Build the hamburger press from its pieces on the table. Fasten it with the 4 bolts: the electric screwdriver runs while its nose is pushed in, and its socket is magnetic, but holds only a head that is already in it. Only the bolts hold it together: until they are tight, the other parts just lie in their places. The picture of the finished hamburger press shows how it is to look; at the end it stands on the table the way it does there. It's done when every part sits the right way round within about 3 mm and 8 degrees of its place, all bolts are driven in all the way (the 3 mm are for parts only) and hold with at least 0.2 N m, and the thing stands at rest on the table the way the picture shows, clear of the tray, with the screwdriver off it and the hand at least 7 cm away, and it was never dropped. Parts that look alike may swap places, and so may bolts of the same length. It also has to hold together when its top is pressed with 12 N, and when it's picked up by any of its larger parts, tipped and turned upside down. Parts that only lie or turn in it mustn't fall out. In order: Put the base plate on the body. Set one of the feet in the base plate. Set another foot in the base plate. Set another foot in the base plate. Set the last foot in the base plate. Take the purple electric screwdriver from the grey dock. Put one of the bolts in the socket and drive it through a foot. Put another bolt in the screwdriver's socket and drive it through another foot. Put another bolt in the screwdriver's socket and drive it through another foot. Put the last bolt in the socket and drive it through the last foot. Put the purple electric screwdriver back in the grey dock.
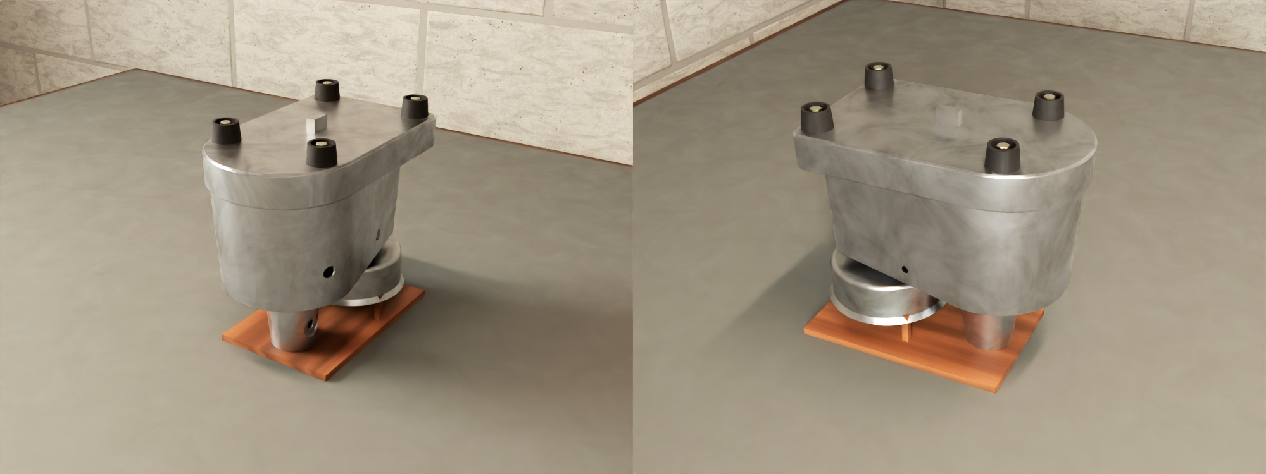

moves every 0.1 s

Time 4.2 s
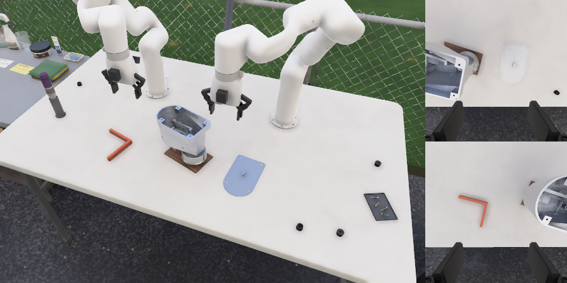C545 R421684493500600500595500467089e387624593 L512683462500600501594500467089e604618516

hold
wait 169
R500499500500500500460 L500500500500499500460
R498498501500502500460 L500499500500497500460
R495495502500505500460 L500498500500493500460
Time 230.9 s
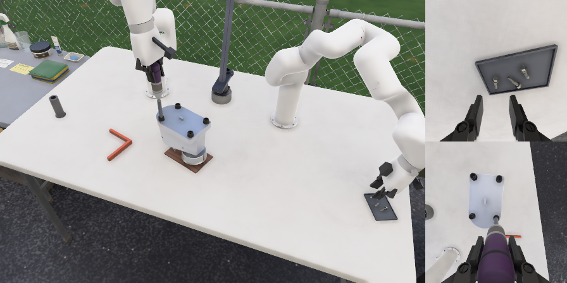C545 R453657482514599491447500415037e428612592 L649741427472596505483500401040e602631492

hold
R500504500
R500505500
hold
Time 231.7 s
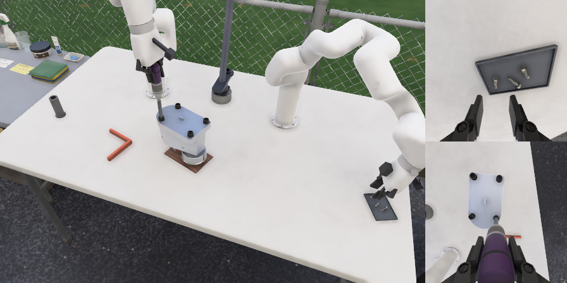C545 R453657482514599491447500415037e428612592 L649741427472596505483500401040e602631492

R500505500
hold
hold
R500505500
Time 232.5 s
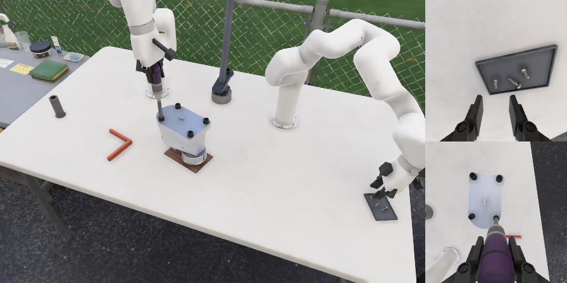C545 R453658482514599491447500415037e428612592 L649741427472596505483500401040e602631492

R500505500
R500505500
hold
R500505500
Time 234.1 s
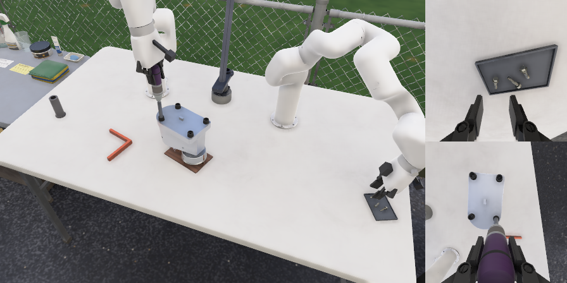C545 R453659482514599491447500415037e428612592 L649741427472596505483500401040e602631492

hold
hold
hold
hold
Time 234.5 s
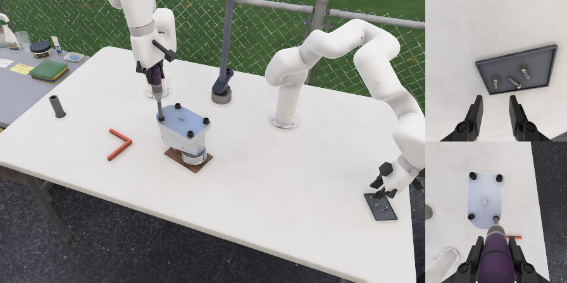C545 R453659482514599491447500415037e428612592 L649741427472596505483500401040e602631492

hold
R500505500
hold
hold
hold
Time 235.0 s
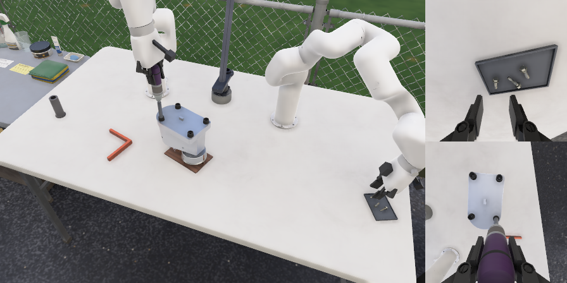C545 R453659482514599491447500415037e428612592 L649741427472596505483500401040e602631492

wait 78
L500500500500500500469
L500502500
L499505500
L498508501
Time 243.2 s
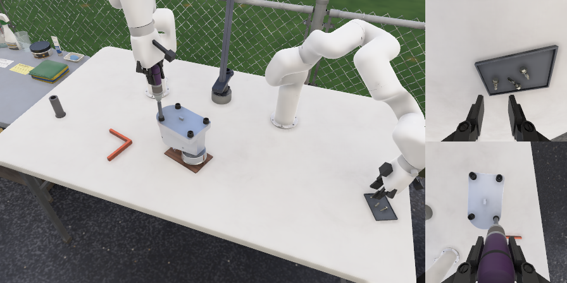C545 R453659482514599491447500415037e428612592 L649742427472596505483500401033e602631492

L497509501
L498509501
L498508500
L500508500
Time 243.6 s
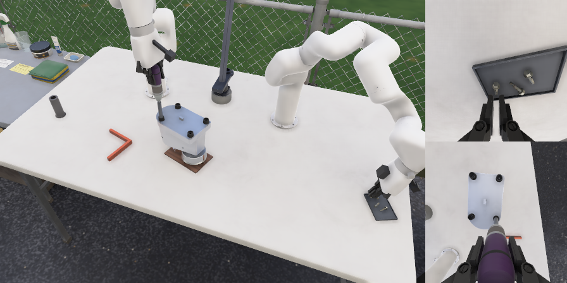C545 R453659482514599491447500415037e428612592 L648746428472596505483500401008e603632491

L500507500
L501506501
L500504500
L500504500
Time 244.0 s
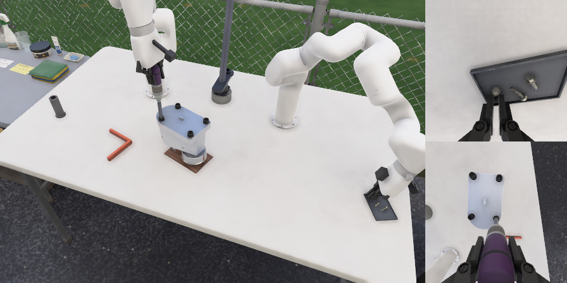C545 R453659482514599491447500415037e428612592 L649748428472596505483500401008e603633490

hold
L501501500
L501501500500500499492
hold
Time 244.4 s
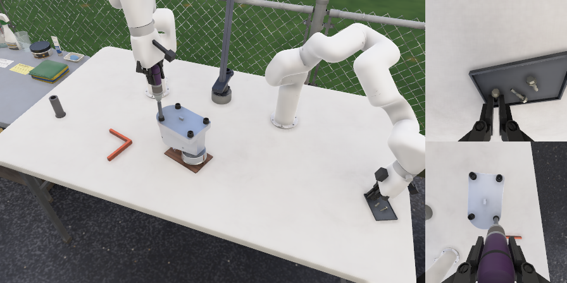C545 R453659482514599491447500415037e428612592 L648749427473596505483500401007e603633489

hold
L500501501
hold
hold
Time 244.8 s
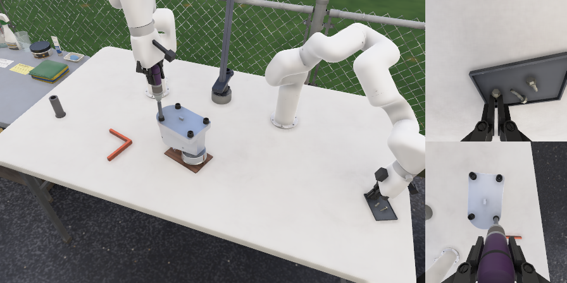C545 R453659482514599491447500415037e428612592 L649749427473596505483500401004e603633490

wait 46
R500504500 L500500500
R500500500 L500495500
R500496500 L500489500
R500490501 L499481499499503499500
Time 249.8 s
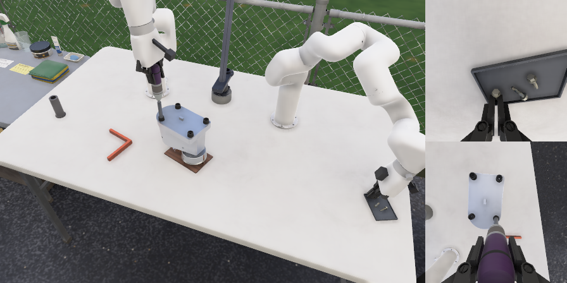C545 R453658482514599491447500415037e428612592 L648747428473596505483500401004e603632490

R499484501499500499500 L496476499499507499500
R495475501496498494500 L487469497499512497500
R490472501493496489500 L479463497499516496500
R480475502490494483500 L468460495499520495500
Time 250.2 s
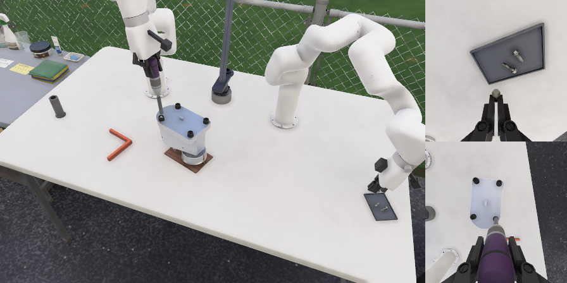C545 R450651483522597486449499414037e428612595 L643734427478597506468499405004e598626496

R476478503489492479500 L462464497499521495500
R471483503489492478500 L455467495498523495500
R473487504490493478500 L454471496497522495500
R478493503492494481500 L453476499497521496500
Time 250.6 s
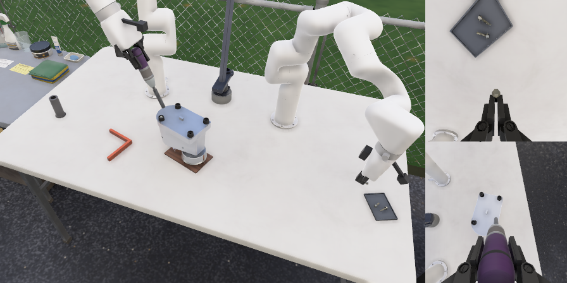C545 R441644484551583477459500409037e425613601 L627721426487599509441500419004e590619508

R480497502493495483500 L451476500497521496500
R487499501494495486500 L449476502497521496500
R492501500495496489500 L449478504497521497500
R497501499497497492500 L450480505496521498500
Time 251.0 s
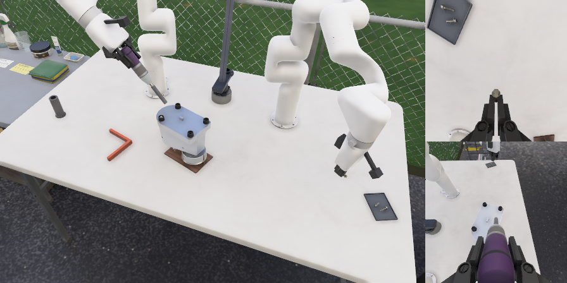C545 R435643485569568475466500406037e423613601 L606711426495600507419500441004e586614520

R500502499498498495500 L449482505496521498500
L446482506495521498500
L446483507495520498500
L447484509495520498500
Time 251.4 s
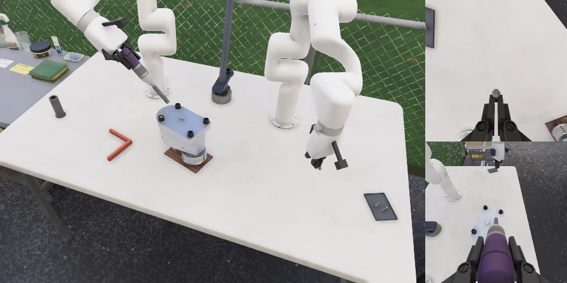C545 R435644484572565475467499405037e423613600 L584704429500600500405500468004e584613531

L447486510496520499500
L447487509495521500500
R499499500500500499500 L449488509495520500500
L448489512495521500500
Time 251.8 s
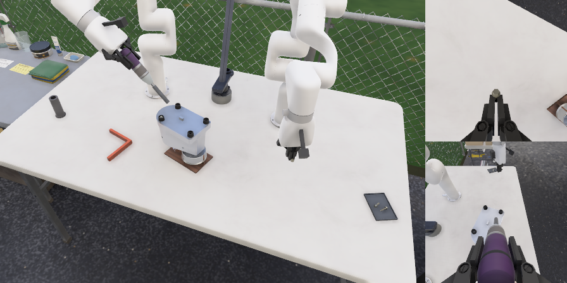C545 R435644484572565475467500405037e423613600 L563699433500600493400500496004e584612538

L448488516495521500500
L451489517495520501500
L448488517495520502500
L449490517495520502500
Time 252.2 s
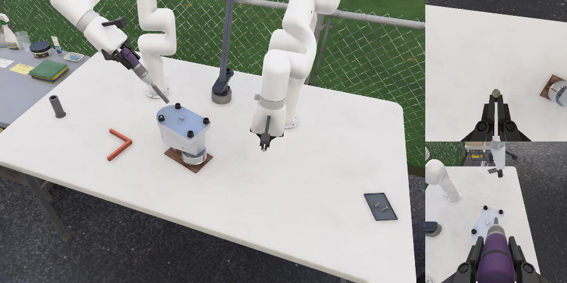C545 R434644484572565475467500405037e423613600 L542694439497599487403500526004e585613544

L450489516495521502500
L450490517495521503500
L447490518496521503500
L447490521496521503500
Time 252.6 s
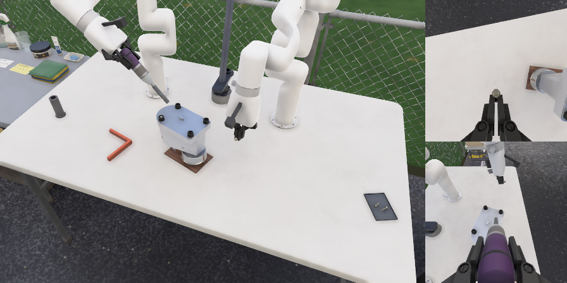C545 R434644484572565475467500405037e423613600 L520689447488598482416500554004e585613545

L451492523496521504500
L451492524496522505500
L452493525496522505500
L451494527496522505500
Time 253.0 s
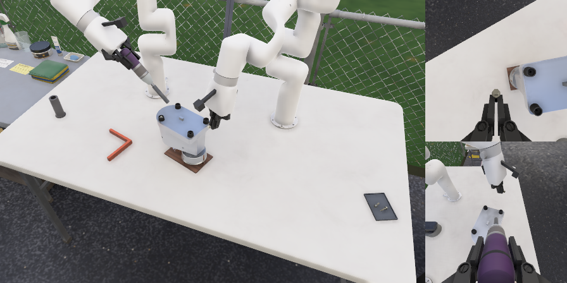C545 R434644484572565475467500406037e423613600 L500686456477596482436500577004e585613544

L453495527497522505500
L456497526498522505500
L462498523498520505500
L467499520498519505500
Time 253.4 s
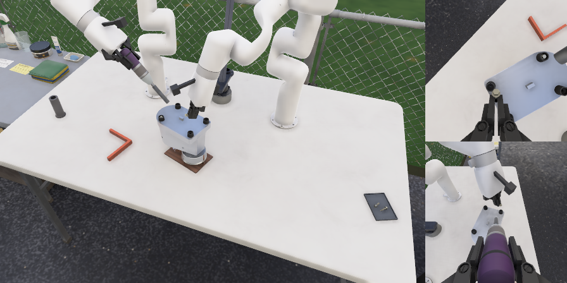C545 R434644484572565475467500405037e423613600 L481685467466593487463500593004e583612541

L473500518499517505500
L480504514499515504500
L487504509499512504500
L492504505500509503500
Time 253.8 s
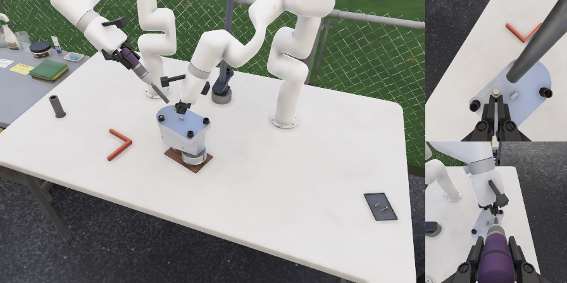C545 R434644484572565475467500405037e423613600 L472686473459591493484500599004e581612539

L496503503500506502500
L498501501500503501500
hold
hold
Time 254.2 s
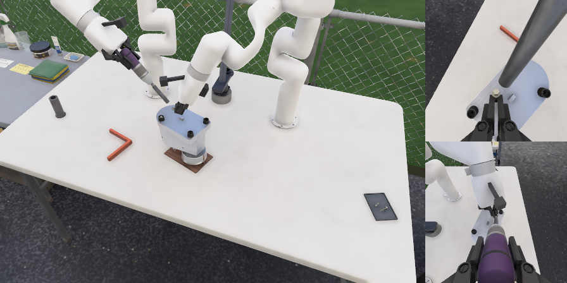C545 R434644484572565475467500405037e423613600 L471686474457590496490500599004e580612538

hold
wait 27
L499499500
L498497501
L496494502
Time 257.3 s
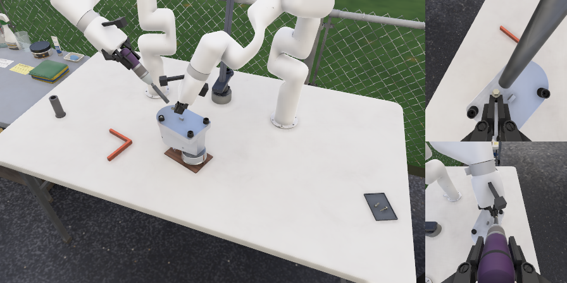C545 R434644484572565475467500405037e423613600 L471686474457590496490500599004e580612538

L496493502
L495492502
L496494502
L495494502
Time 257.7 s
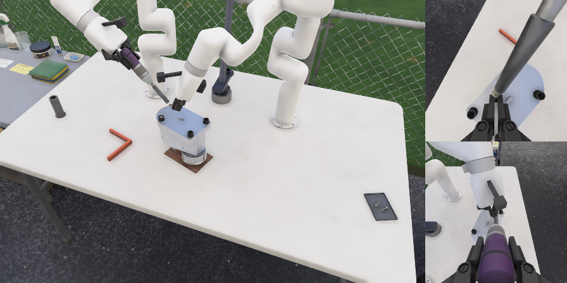C545 R434644484572565475467500405037e423613600 L469683475457590496490500599004e580612538

L496493501
L496494501
L497495501
L497496502
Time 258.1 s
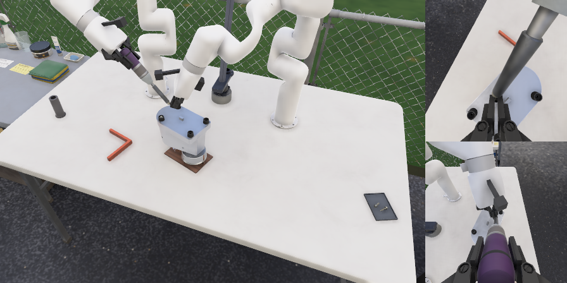C545 R434644484572564475467500406037e423613600 L468681475457590496490500599004e580612537

L499496503
L499497504
L500498504
L499498502500505501500
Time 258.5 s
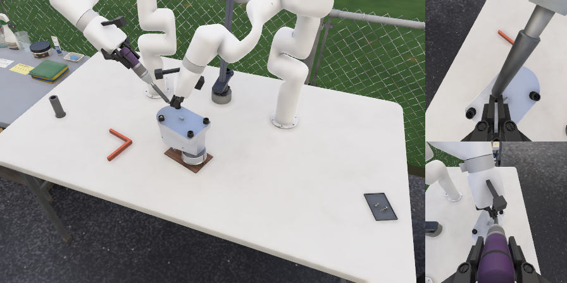C545 R434643485573564476468500405037e423613600 L468681476457590496490500599004e580612538

L499498499500515501500
R501501499 L498498496500522501500
L498498496500523500500
L498497496500520500500
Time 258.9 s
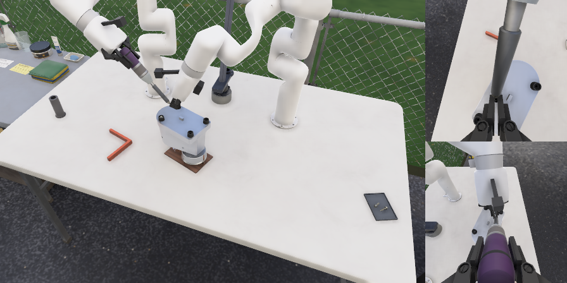C545 R434643485572564475467500405037e423613600 L467681474458590508518500598004e577613534

L497497496500518501500
L497497497500513501500
hold
hold
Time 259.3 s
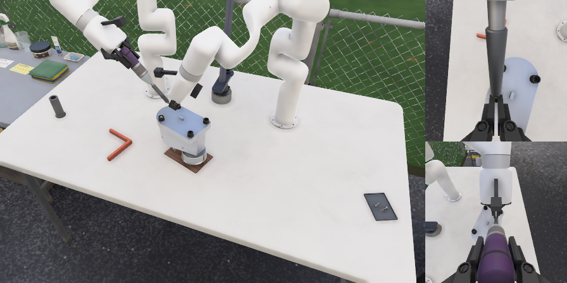C545 R434643485572564475467500406037e423613600 L467680473459590514532500595004e574613531

hold
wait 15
R502502500504505499500
R502502500508510497500
R501502500510514496500
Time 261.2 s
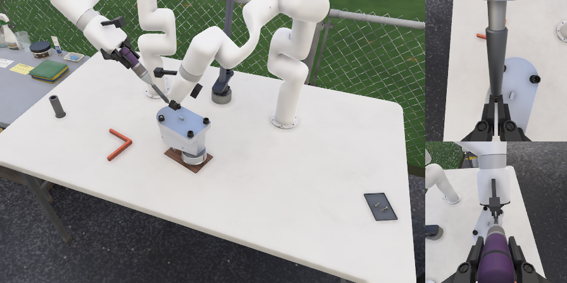C545 R434643485572564473461505408037e423613601 L467681473459590514533500595004e574613531

R501502499511514496500 L499498500500500501500
R501501499511514496500
R501502499512515496500
R502501499512515496500
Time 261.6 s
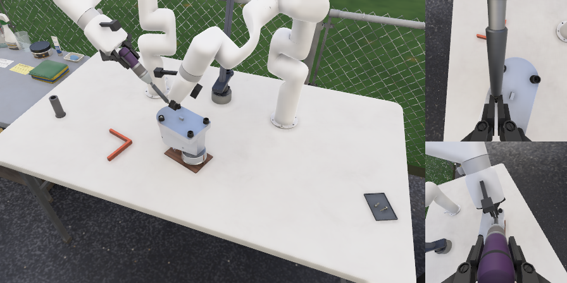C545 R434643484570565469445522420037e424613604 L467681473459590514533500594004e574613531

R502502499511514496500 L500498501
R500499500499499500500 L500499500500500500500
hold
hold
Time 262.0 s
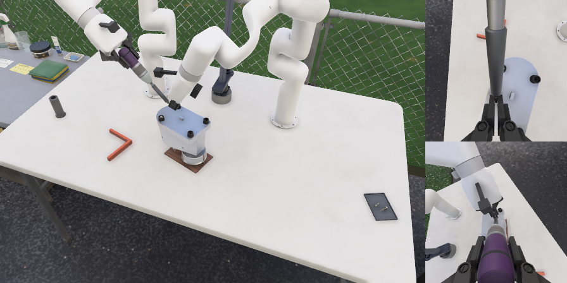C545 R434643484569565469442525423037e424613604 L467680473459590514533500594004e574613531

hold
R500500500
hold
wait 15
R500499500503503499500
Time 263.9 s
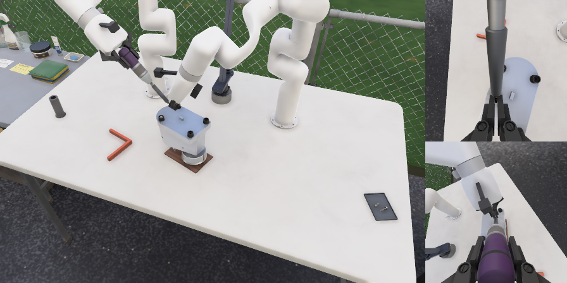C545 R434643484569565469441525423037e424613604 L467680473459590514533500594004e574613531

R500499500507509497500
R500499500510513496500
R500499500510514496500
R500499500510513496500
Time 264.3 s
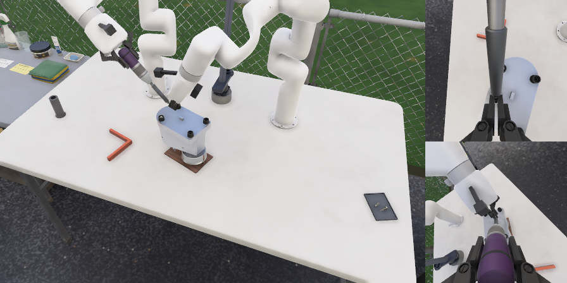C545 R434643484567566466432537437037e425614606 L467680473459590514533500594004e574613531

R500499500511514496500
R500499500511514496500
R500499500510514496500
R500499500510513496500
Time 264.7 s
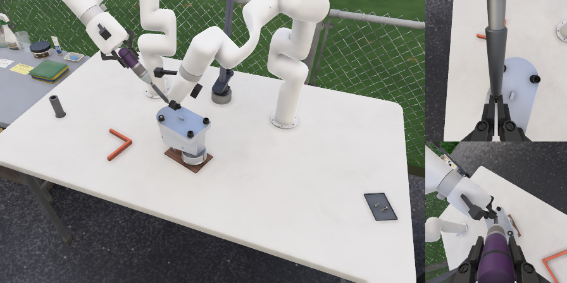C545 R434643484564568464424549458037e427614607 L467680473459590514533500594004e574613531

R499499500511513496500
R500499500511514496500
R500499500510514496500
R500499500508510497500
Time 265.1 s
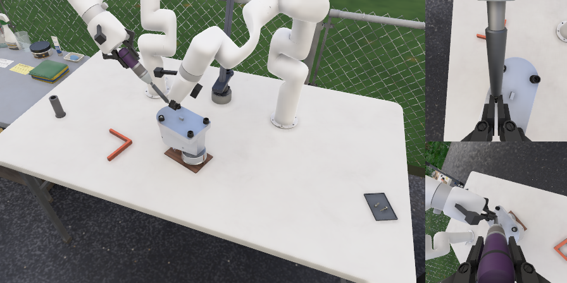C545 R433643484560571462420558482037e428614608 L467680473459590514533500594004e574613531

R500499500504505498500
hold
R500499500
hold
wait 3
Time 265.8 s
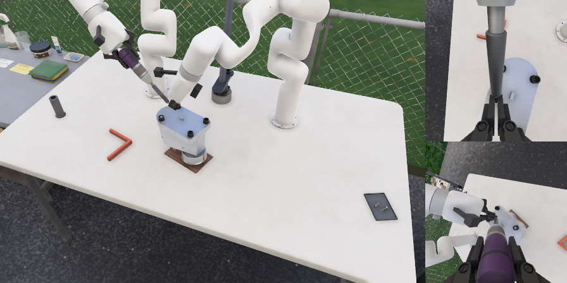C545 R433643484559571462421560488037e428614608 L467680473459590514533500594004e574613531

hold
hold
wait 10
L500500500
L501501500
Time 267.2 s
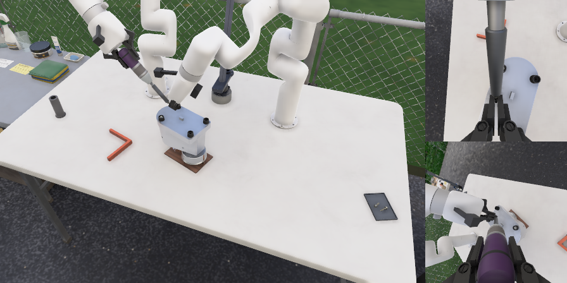C545 R433643484559571462421560488037e428614608 L467680473459590514533500594004e574613531

L502502499
L503503499
L503503498
L503504499
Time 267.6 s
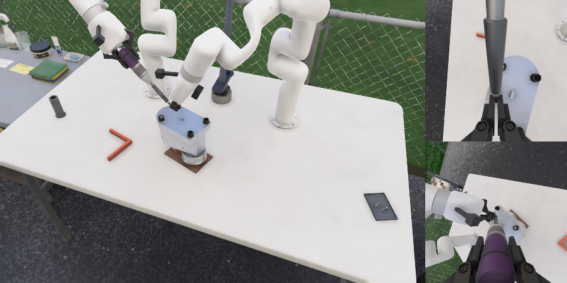C545 R433643484559571462421560488037e428614608 L468682473459590515533500594004e574613531

L504504499500496500500
L505504501500488500500
L505505502500482500500
L504506504500480500500
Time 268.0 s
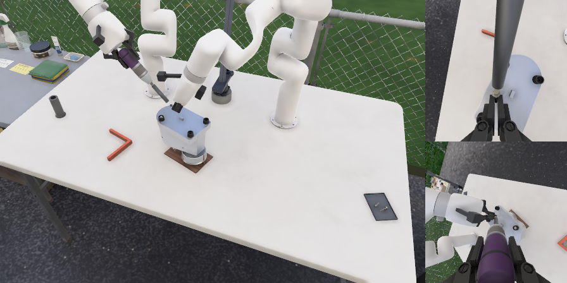C545 R433643484559571462421560488037e428614608 L470683473457590509519499598004e577613534

L504506503499480500500
L504505503499480500500
L504504502500484500500
L502502501500492500500
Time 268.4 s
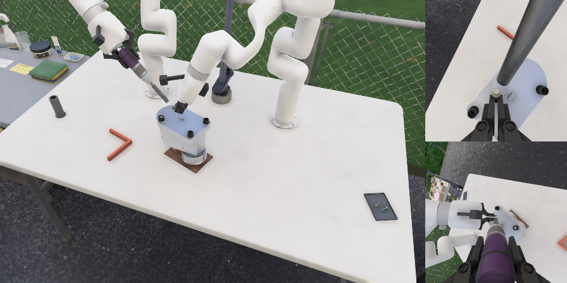C545 R433643484559571462421560488037e428614608 L471686474457590497492499600004e581612538

hold
hold
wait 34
L499499500
L497496501
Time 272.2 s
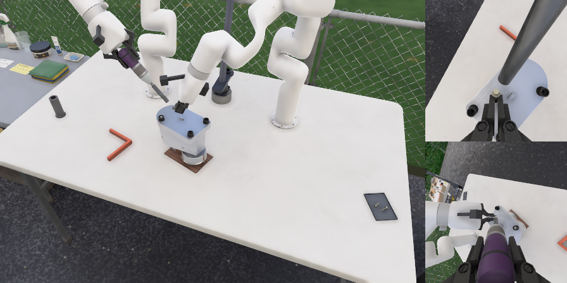C545 R433643484559571462421560488037e428614608 L471686474457590496490500599004e581612538

L496494501
L495493501500500501500
L495494501
L495493501
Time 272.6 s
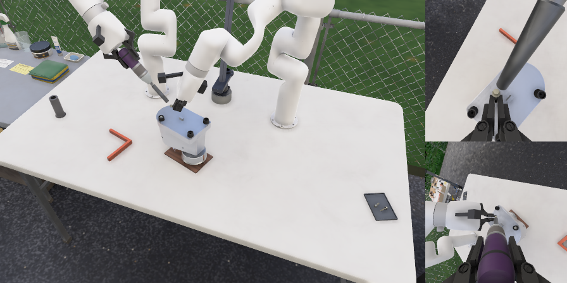C545 R433643484559571462421560488037e428614608 L470683474456590496490500599004e580612538

L495493502
L496493502
L496494501
L496494500
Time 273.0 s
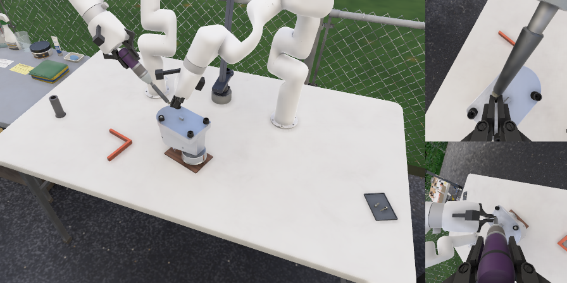C545 R433643484559571462421560488037e428614608 L468680475456590496490500599004e580612538

L497497501
L498497503
L499497504
L500498504
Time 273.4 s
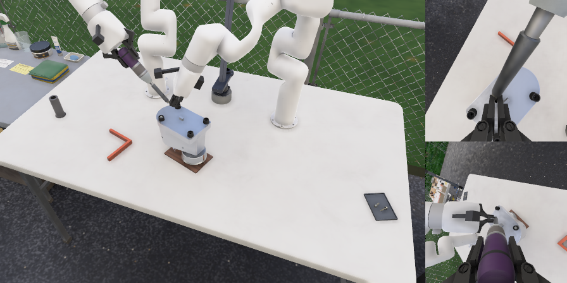C545 R433643484560571462421560488037e428614608 L467680475457590496490500599004e580612538

L499498502500507501500
L499498499500517501500
L498498496500523501500
L497498497500523500500
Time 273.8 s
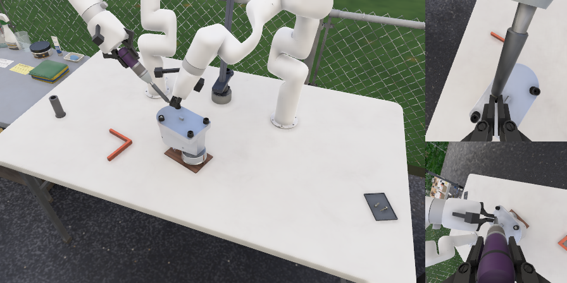C545 R433643484560571462421560488037e428614608 L467680475456590504508499600004e578613535

L497498497500520500500
L497498496500517501500
L498499497500512501500
hold
